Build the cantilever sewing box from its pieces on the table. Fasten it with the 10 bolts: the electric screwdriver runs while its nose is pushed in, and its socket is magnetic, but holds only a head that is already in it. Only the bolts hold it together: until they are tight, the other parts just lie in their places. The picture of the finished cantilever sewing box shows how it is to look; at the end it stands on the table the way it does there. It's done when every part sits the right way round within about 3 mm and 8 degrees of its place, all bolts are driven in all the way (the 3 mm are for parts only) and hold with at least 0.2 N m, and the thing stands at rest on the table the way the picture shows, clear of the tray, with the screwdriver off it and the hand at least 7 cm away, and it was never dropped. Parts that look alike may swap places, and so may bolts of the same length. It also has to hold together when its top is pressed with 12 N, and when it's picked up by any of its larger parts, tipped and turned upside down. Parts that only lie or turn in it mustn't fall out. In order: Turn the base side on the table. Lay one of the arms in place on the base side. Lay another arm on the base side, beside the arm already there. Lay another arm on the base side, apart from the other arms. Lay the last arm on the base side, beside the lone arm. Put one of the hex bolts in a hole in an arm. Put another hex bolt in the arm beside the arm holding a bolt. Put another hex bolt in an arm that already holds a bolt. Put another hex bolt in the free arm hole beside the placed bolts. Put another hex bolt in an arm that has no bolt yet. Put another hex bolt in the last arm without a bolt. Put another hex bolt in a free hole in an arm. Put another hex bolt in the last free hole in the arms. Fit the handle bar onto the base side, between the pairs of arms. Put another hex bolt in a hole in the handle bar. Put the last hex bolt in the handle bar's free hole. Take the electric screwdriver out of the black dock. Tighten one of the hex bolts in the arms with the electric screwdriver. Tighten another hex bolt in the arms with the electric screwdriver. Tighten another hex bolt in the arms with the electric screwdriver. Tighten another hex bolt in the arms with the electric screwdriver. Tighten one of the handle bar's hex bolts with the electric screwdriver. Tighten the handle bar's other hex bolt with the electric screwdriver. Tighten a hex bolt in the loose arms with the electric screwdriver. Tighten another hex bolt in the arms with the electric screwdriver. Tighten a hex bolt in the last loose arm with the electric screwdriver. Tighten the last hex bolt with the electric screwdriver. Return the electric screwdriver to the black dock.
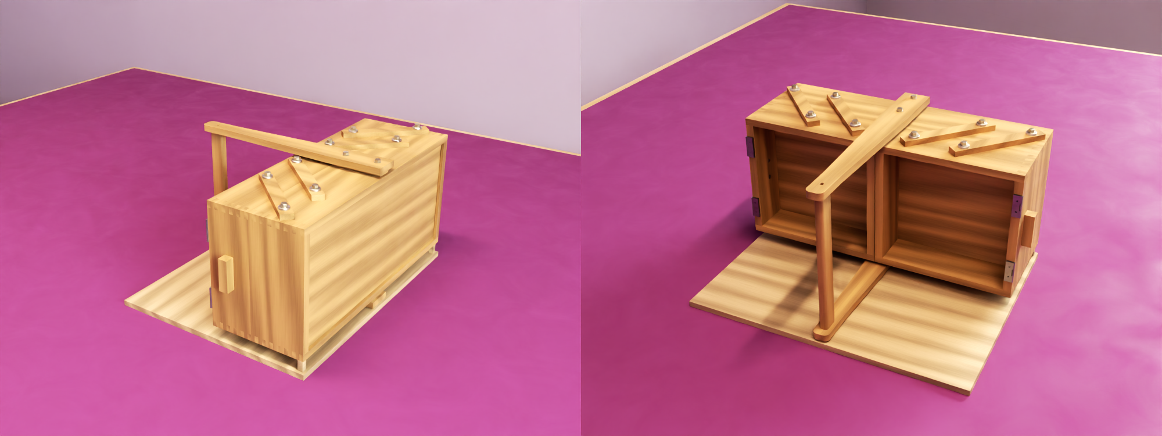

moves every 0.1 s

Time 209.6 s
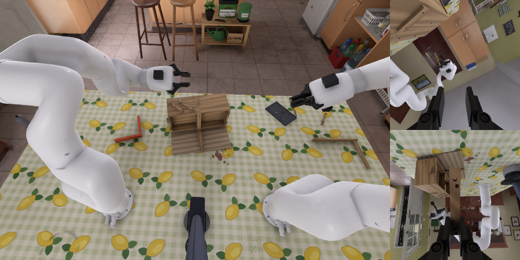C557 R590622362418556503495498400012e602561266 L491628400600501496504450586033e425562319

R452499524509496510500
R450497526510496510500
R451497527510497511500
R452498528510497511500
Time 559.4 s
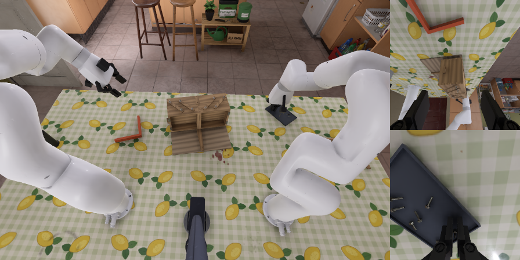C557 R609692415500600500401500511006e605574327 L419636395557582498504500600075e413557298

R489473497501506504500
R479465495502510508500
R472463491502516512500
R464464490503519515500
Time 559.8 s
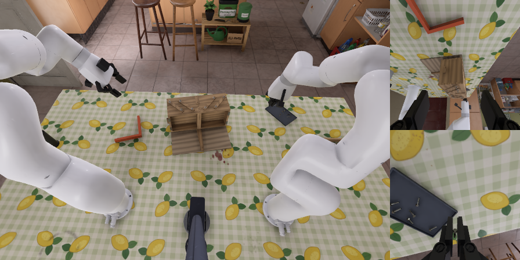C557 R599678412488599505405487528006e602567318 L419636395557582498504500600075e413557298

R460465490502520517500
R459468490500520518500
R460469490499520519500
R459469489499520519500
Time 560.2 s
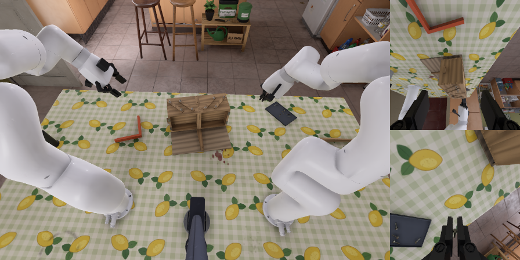C557 R585666409469594511420468550006e595561307 L419636395557582498504500600075e413557298

R458469489498520519500
R456467489496519519500
R457468490495518520500
R456471490494517521500
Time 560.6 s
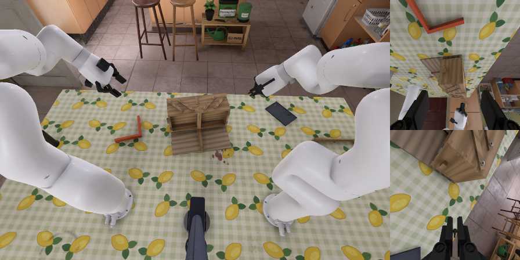C557 R564651404447582520452451573006e585557297 L419636395557582498504500600075e413557298

R455475488493517521500
R456482486493516520500
R453487484492515521500
R452491483491514522500
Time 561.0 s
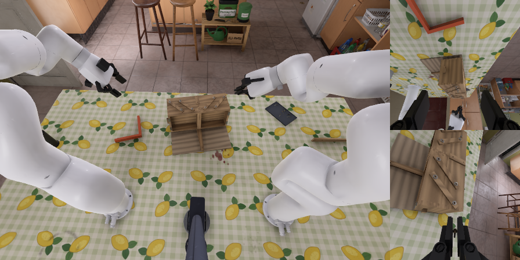C557 R545643398430567525485451586006e577557288 L419636395557582498504500600075e413557298

R451492484490514522500e485501486
R450495484489513522500
R451498484489511522500
R450500484489510522500
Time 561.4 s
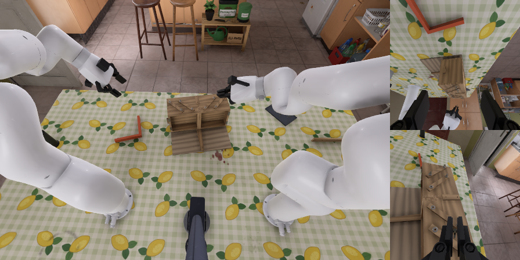C557 R525642391417547530514465593006e572557284 L419636395557582498504500600075e413557298

R451500484488509522500
R453501485488508522500
R457504486488507521500
R461510489489505518500
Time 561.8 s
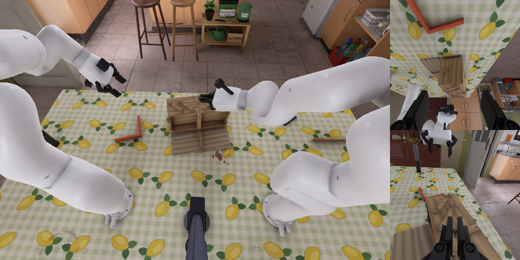C557 R505642385409526533531489594006e574557287 L419636395557582498504500600075e413557298

R470515494491504514500
R481515498494503510500
R488513498497501505500
R495508500
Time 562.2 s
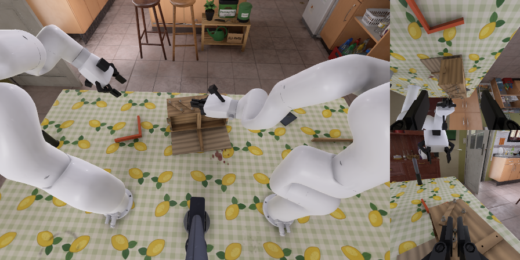C557 R498648384408517534535500594006e580558299 L419636395557582498504500600075e413557298

R498503499500500500500
hold
hold
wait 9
R500501500
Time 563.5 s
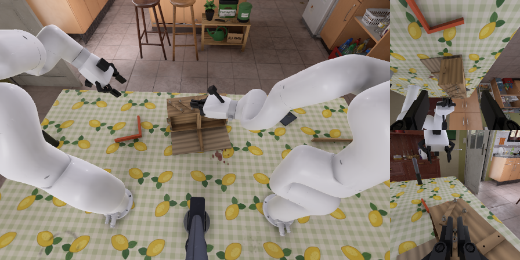C557 R498649384408517534535500594006e581558300 L419636395557582498504500600075e413557298

hold
R500500500
hold
hold
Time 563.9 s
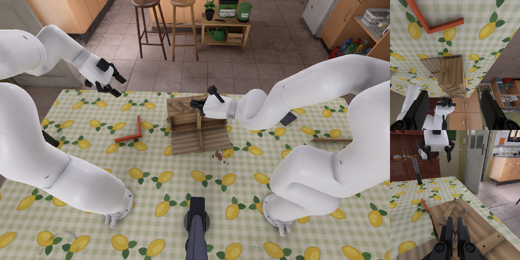C557 R498649384408517534535500594006e581558300 L419636395557582498504500600075e413557298

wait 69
R500501500
R499503500
R499505500
R499504501
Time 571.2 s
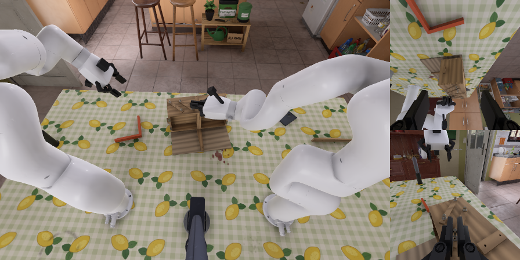C557 R497650384408517534535500594006e581559302 L419636395557582498504500600075e413557298

R500503501
hold
hold
R500501499
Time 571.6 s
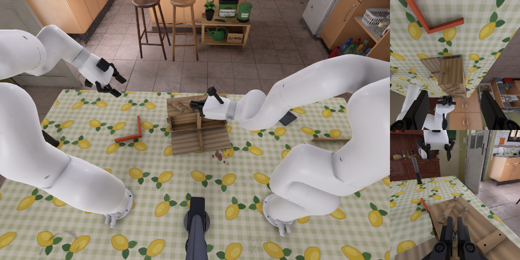C557 R497650384408517534535500594006e582559303 L419636395557582498504500600075e413557298

R500502499
hold
R500503499
R500504499
R500505499
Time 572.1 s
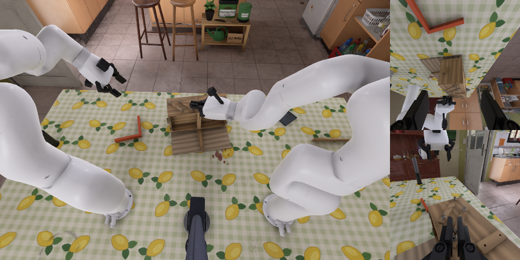C557 R497650384408517534535500594006e582559304 L419636395557582498504500600075e413557298

hold
R500500500
hold
hold
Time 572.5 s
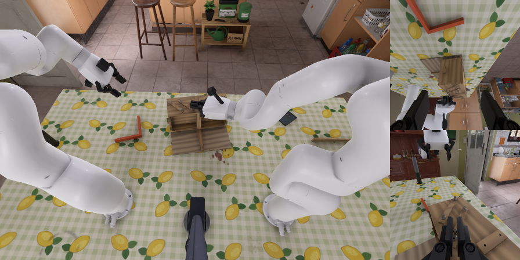C557 R497650384408517534535500594006e582559303 L419636395557582498504500600075e413557298

hold
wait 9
R499499500
R500499499
hold
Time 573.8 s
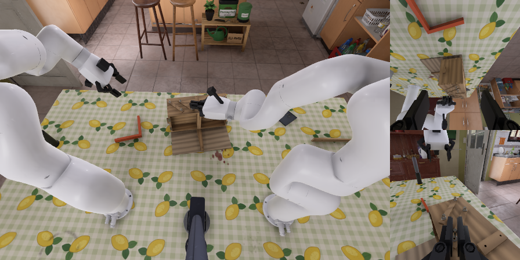C557 R497650384408517534535500594006e582559303 L419636395557582498504500600075e413557298

R501500499
R501501500
hold
R500502500
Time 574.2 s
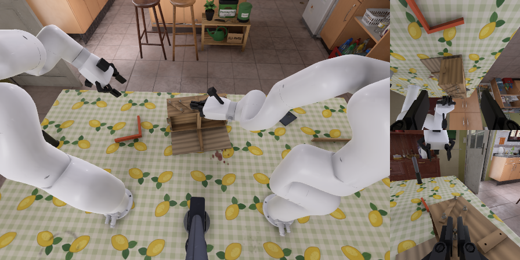C557 R497651384408517534535500594006e582559303 L419636395557582498504500600075e413557298

hold
R499502500
R499502500
R499503500
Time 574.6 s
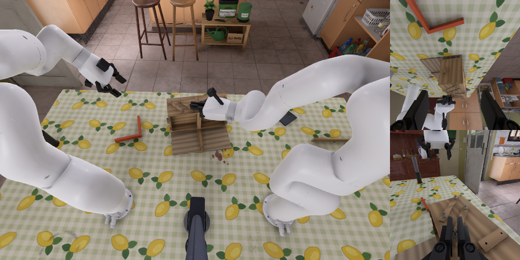C557 R497651384408517534535500594006e582559304 L419636395557582498504500600075e413557298

hold
hold
hold
hold
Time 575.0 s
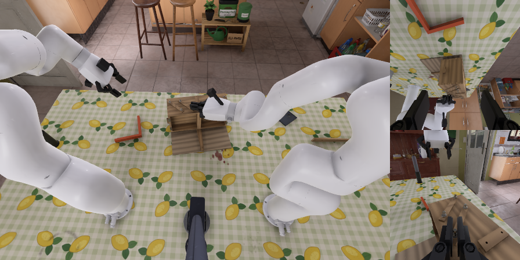C557 R497652384408518534535500594006e582559304 L419636395557582498504500600075e413557298

hold
hold
hold
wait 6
R499499500500500500515
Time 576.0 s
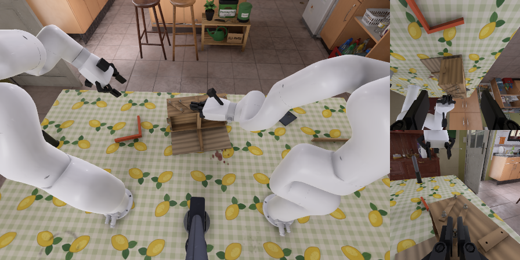C557 R497652384408518534535500594006e582559304 L419636395557582498504500600075e413557298

R499499500500500500506
hold
hold
hold
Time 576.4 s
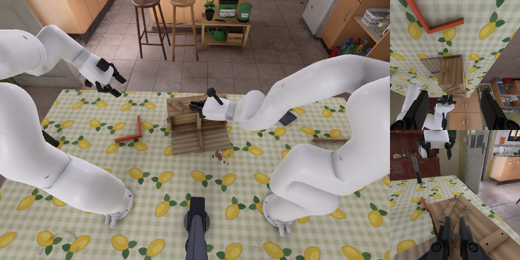C557 R497652384408518534535500594012e582559304 L419636395557582498504500600075e413557298

R501501500
hold
hold
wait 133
R500499500
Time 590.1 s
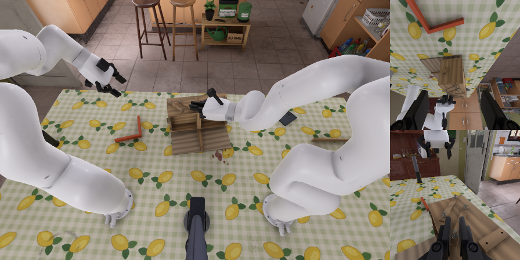C557 R497652384408518534535500594012e582559304 L419636395557582498504500600075e413557298

R501496500
R506490500498500500500
R514481499495501499500
R524478502490502497503
